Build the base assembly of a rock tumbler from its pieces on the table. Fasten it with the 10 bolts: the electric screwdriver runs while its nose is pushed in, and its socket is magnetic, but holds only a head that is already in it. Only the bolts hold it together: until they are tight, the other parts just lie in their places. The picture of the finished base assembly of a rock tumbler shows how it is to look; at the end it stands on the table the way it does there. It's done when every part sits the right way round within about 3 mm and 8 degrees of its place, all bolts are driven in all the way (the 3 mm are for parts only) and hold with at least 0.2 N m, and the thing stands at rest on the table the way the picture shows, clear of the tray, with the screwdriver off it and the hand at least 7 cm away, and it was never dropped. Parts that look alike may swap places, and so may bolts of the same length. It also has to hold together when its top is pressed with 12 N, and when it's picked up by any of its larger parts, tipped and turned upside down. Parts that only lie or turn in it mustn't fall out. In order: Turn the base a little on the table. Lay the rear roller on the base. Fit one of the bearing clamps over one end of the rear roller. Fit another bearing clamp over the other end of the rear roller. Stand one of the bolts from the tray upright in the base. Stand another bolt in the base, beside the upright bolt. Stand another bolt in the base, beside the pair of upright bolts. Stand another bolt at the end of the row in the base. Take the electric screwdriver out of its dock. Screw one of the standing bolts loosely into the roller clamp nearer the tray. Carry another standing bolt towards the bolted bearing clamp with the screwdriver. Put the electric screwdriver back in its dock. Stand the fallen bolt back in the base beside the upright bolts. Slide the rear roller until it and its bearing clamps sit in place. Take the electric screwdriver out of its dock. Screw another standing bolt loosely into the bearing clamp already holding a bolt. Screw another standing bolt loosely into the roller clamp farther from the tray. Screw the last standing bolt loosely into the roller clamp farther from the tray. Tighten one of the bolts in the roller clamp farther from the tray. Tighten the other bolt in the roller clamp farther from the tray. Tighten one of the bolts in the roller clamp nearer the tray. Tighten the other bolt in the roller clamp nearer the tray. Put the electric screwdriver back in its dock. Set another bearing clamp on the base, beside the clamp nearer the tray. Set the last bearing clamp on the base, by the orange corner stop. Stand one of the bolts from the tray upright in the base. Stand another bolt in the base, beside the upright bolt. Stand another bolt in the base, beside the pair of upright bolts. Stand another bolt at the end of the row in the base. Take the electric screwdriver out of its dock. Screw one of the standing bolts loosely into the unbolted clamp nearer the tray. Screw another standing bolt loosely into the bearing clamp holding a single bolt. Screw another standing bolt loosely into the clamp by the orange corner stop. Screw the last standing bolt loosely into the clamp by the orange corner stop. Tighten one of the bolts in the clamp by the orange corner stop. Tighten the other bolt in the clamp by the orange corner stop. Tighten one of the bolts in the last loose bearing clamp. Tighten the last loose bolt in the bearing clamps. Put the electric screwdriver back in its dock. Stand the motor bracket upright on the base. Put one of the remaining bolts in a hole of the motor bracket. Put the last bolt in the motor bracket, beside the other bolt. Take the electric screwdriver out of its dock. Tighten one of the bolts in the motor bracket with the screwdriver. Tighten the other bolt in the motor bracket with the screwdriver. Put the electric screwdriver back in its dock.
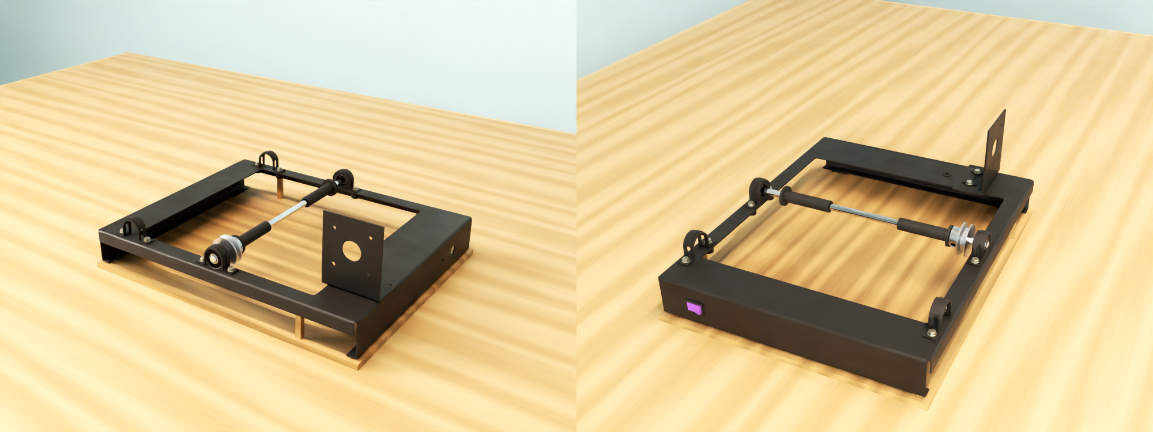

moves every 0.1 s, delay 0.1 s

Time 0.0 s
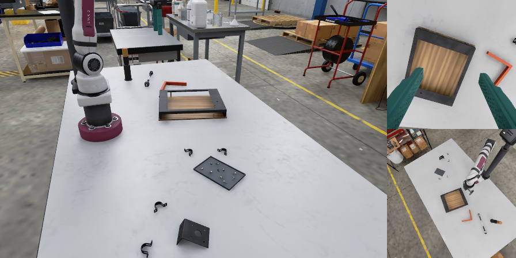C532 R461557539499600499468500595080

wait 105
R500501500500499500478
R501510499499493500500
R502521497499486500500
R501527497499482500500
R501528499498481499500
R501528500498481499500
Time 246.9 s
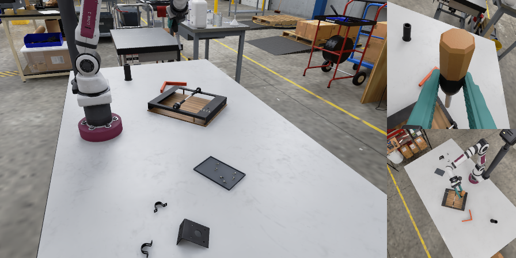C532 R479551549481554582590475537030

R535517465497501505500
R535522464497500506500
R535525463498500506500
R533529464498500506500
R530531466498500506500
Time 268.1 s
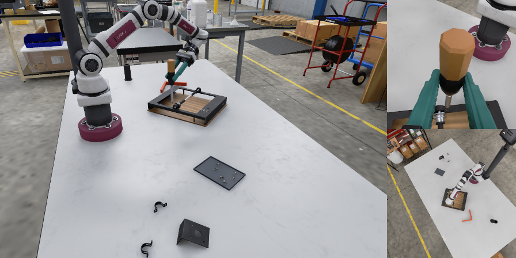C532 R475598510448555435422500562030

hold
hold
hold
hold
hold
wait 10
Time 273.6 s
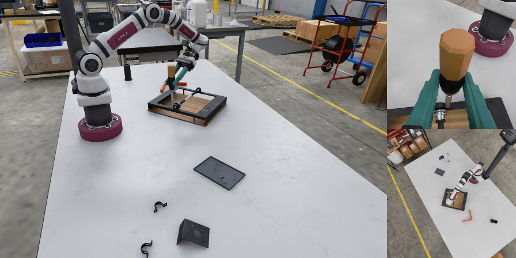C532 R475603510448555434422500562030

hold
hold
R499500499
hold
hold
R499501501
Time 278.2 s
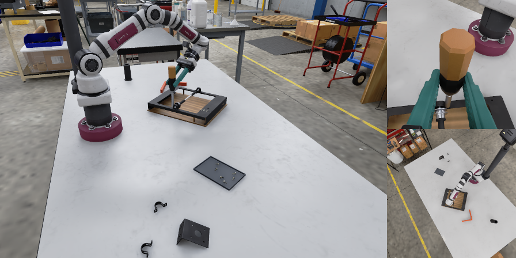C532 R475605510448555435422500562030

R499500498
R499500499
R499500501
R499500502
hold
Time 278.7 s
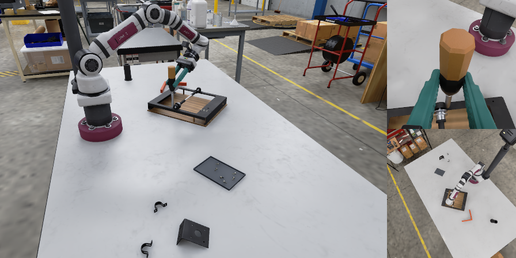C532 R475605510448555434422500562030

hold
hold
hold
hold
hold
hold
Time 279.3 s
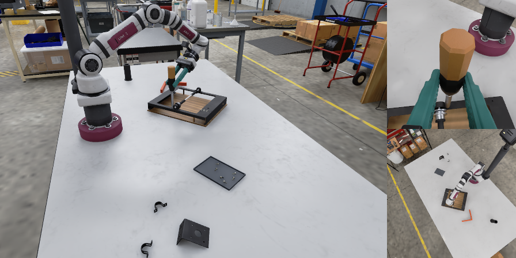C532 R475605510448555434422500562030

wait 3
R500500500
R500501500
R500502500
R500504500
R500504500
R500503500
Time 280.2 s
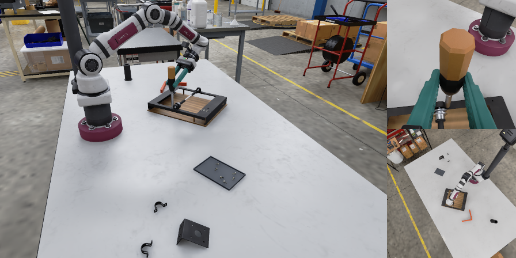C532 R475605510448555434422500562030

R500503500
hold
hold
hold
hold
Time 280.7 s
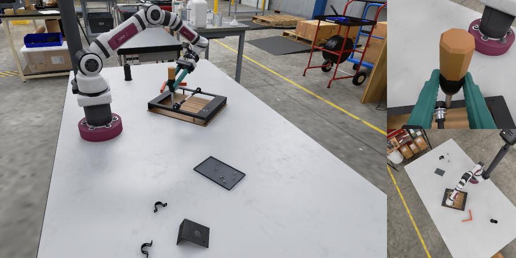C532 R475606510448554434422500562030

hold
hold
hold
R500493500
R500471500
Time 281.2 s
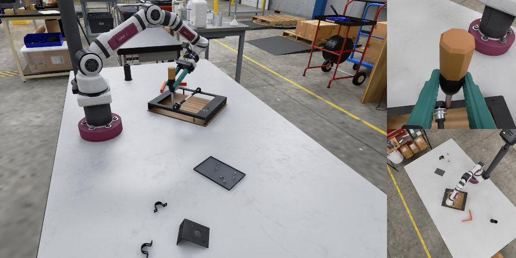C532 R475606510448554434422500562030

R500460500
R499474500
R499492499
hold
hold
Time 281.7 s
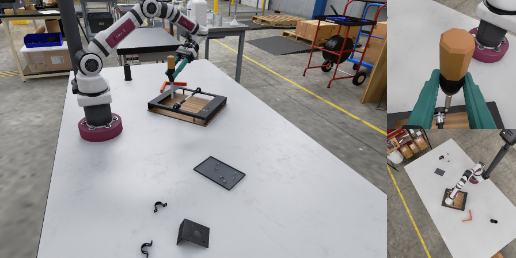C532 R475594510448555435422500562030

hold
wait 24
R503499500500498500500
R517500497502493499500
R532500493503487498500
R541499491502484498500
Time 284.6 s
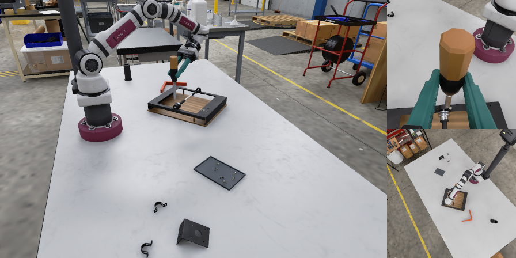C532 R480594509453557432418500557030

R545499491501482499500
R547499491500481499500
R546500490499482499500
R542503492498484500500
R538505494498486500500
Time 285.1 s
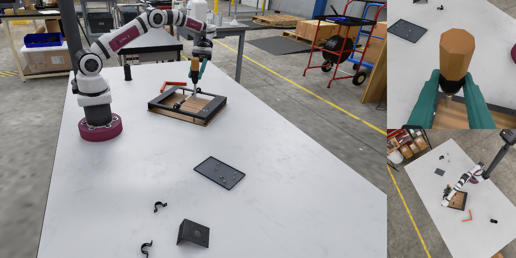C532 R503595504476558422404500529030

R531505495497488500500
R524503496498491500500
R513501498499495500500
R505500499
hold
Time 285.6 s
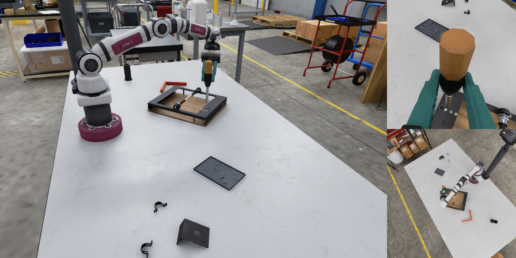C532 R515597502487555418401500515030

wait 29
R500500500
R500505500
R500510500
R500512500
R501511500
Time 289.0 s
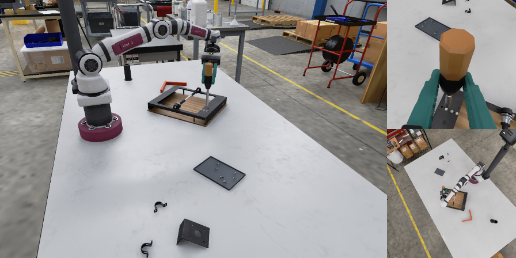C532 R515600502488555417401500515030

R500510501
R500508500
R500506500
R500504500
hold
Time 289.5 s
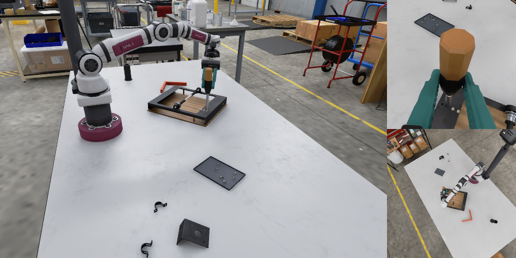C532 R515604502488555417401500515030

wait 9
R500500500
hold
R501501500
hold
R500501500
hold
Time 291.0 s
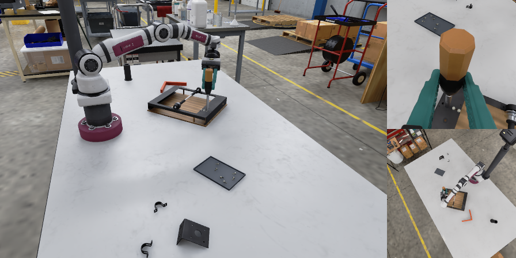C532 R515605502488555417401500515030

hold
R500500500
R500501501
hold
hold
R499501500
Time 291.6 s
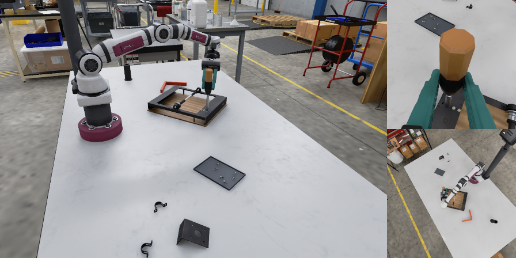C532 R515605502488555417401500515030

hold
R499500500500500500500
R500499500
R501499499
R501500499
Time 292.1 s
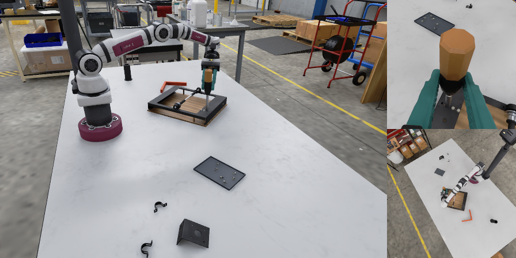C532 R515606502488555417401500515030

R501501500
hold
R500501500
hold
hold
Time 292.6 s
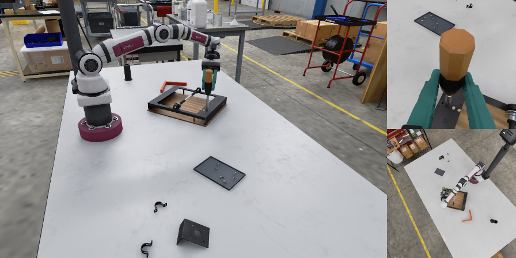C532 R515606502488555417401500515030

R500500500
hold
hold
hold
hold
hold
